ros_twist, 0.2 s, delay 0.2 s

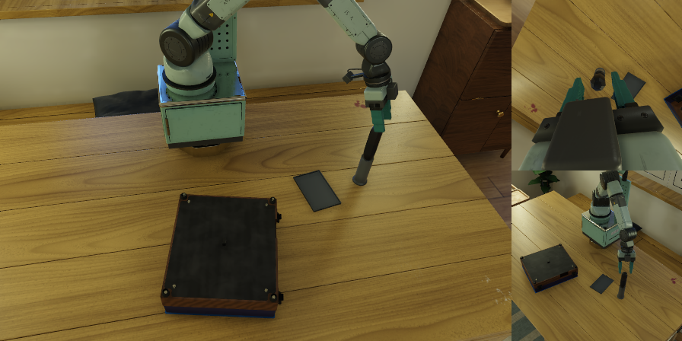R 283 482 254, 24 28 -93, 76 -65 0, 53. Camera 1063 -76 973, -66 17 -73, 20 98 5

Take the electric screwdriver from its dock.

twist: {linear: {x: 0.003, y: -0.003, z: -0.108}, angular: {x: 0.00, y: 0.00, z: 0.00}}
gripper: {position: 0.053}
